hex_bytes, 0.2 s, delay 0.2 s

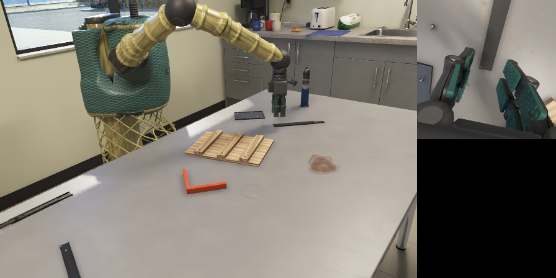R 287 541 1428, 0 100 0, -1 0 -100, 44. Base. Camera 1374, -3 42 91, 100 6 0

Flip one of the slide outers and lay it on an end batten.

7F880585A8047FA7C59C3800800800
